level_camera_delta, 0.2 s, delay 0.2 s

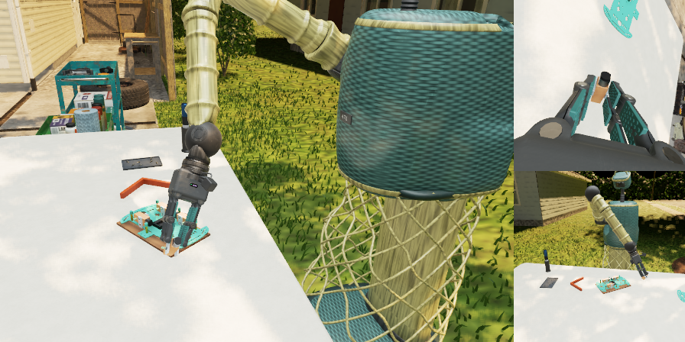R -169 484 739, -23 80 -56, -86 -43 -27, 25. Base. Camera 599, 1 40 92, 100 -3 0

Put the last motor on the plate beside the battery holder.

R494496514512469507489 B500500500
